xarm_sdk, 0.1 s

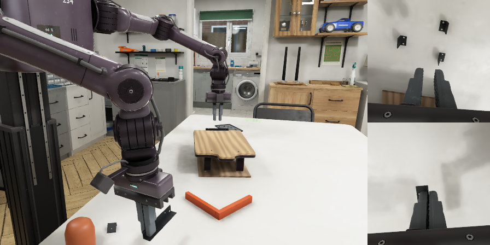R 560 -137 62, 4 8 -100, -100 -1 -4, 1. L 363 619 110, 4 -8 -100, 81 58 -1, 15. Base. Camera 859 -492 395, -51 83 -25, 85 52 1
right.set_servo_cartesian([559.7, -136.8, 61.5, -177.9, 4.3, -89.1])
right.set_gripper_position(9)
left.set_servo_cartesian([363.3, 618.8, 110.5, -179.2, 5.0, 125.5])
left.set_gripper_position(113)
base.move(0.0, 0.0, 0.0)

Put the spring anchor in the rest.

right.set_servo_cartesian([556.7, -132.1, 82.7, -175.4, 7.2, -80.9])
right.set_gripper_position(0)
left.set_servo_cartesian([367.4, 577.2, 132.3, -177.7, 8.3, 129.2])
base.move(-0.1, 0.0, 0.0)
